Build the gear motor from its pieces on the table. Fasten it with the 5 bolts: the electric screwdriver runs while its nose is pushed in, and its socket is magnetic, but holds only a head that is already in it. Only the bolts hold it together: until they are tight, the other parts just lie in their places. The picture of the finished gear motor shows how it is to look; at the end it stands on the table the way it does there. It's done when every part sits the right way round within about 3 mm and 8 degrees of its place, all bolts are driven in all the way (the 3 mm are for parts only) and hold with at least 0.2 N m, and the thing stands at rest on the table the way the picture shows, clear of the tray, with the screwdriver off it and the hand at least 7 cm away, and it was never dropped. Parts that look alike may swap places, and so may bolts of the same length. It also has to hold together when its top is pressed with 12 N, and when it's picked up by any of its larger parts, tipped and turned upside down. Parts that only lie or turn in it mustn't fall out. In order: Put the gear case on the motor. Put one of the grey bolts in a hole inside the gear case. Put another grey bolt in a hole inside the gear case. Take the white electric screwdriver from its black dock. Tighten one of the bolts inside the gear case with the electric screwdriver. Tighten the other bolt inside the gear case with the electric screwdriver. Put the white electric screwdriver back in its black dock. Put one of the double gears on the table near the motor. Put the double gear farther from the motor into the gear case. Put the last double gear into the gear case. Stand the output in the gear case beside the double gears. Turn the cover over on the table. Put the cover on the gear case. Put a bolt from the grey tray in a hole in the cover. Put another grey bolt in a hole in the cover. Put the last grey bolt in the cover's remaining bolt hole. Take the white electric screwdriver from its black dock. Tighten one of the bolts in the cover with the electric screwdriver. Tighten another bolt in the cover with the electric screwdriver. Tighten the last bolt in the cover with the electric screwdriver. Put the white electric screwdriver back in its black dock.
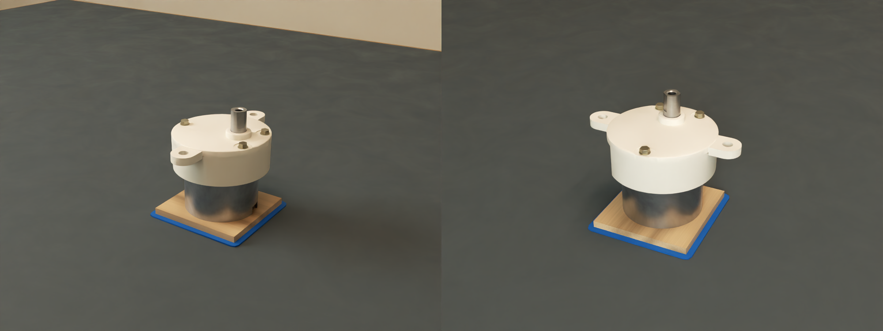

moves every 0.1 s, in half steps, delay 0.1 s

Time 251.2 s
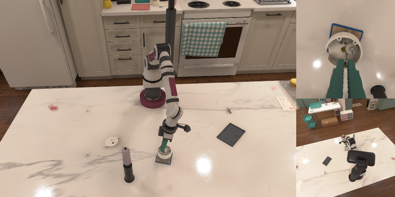C540 R511724419482598501493499400006

R500520500
R502522499
R503520500
R503512500
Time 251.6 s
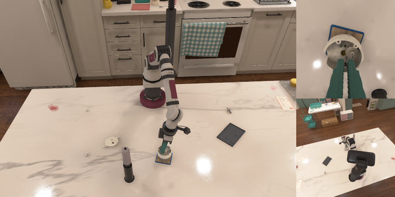C540 R511728419482598501493500400006

hold
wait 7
R499502498
hold
hold
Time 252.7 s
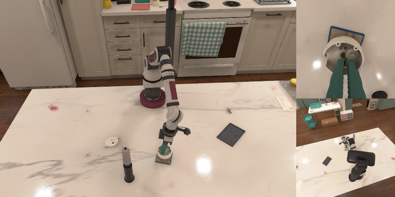C540 R511729419482598501493499400006

R500502500
R501504502
R501506502
R500506500
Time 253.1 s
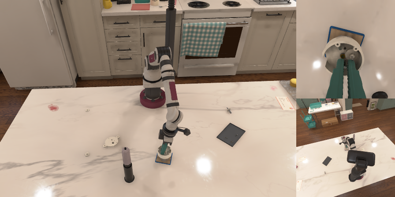C540 R511730419482598501493499400006

hold
hold
hold
hold
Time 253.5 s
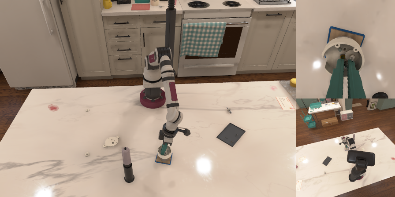C540 R511730419482598501493500400006

hold
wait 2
R500500500500502500514
R500500500500502500504
hold
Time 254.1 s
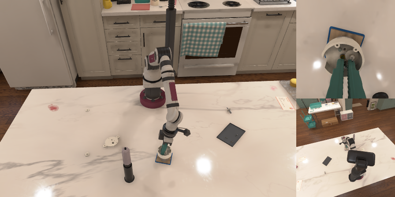C540 R511730419482598501492499400012

R501484502
R501464502
R500448500
R497442497
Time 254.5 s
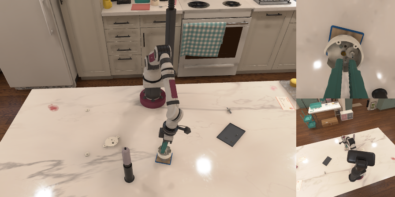C540 R511726419482598501492499400010

R497458497
R499482498
hold
R500500500
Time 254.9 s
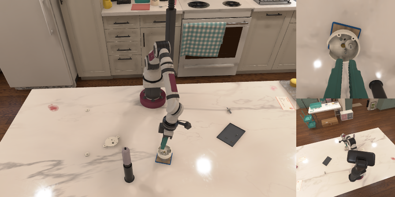C540 R511719419482598501492499400010

hold
hold
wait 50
R500500500499500498503
R494494499498504494500
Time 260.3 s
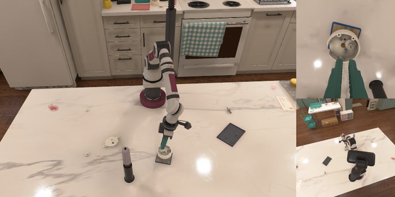C540 R511719419482598501492499400010

R486486499495508488511
R469474494491518479500
R452464493484528469510
R443458491479534460500
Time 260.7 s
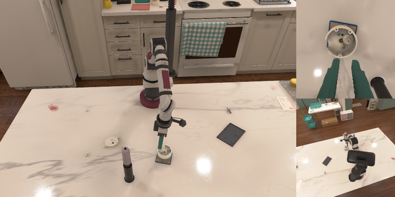C540 R507715418493600497483496402028

R440458487480536457509
R438456484477538457500
R436456486475538458510
R434458487474538459500
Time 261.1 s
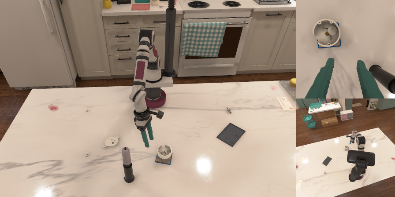C540 R494706415520596480456490411047

R434460487472536461509
R433460485471536459500
R433462485470536460503
R432466484469536463500
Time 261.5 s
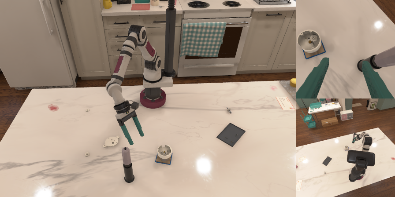C540 R480698413538581455432491427062

R430470485468536464500
R436484483470532467500
R446502480475528474500
R465530480482520481500
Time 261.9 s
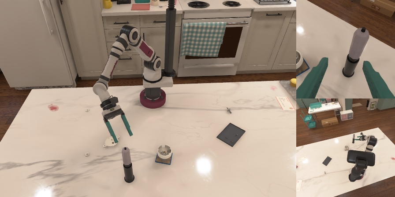C540 R467693409541559431415497447062

R480550483487514487500
R493552485
R499544490
R502526493
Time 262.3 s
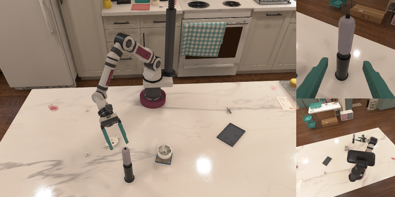C540 R463702406540550423411500454062

R503512497
hold
hold
R500500500
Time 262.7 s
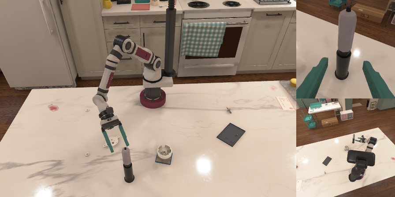C540 R463704406539550423411500454062

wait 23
R500500497500498500503
R503502487500492500500
R509504477500484500494
R520508462500476500500
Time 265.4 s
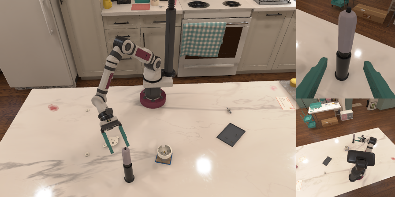C540 R464705404542551425413500451065

R528510453500472500488
R533508449499474498500
R534506453497482500497
R530504462498492501500
